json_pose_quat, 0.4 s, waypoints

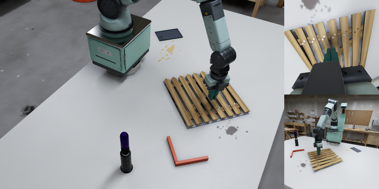R 511 -38 71, -1 0 -100, -69 -73 0, 5. Camera 681 -920 958, -36 59 -72, 85 52 0
{"arm": {"position": [0.511, -0.038, 0.071], "rotation": [0.000, -0.929, 0.370, 0.005], "gripper": 0.005}}

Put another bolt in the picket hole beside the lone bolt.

{"arm": {"position": [0.512, -0.109, 0.065], "rotation": [0.000, -0.933, 0.361, 0.004]}}
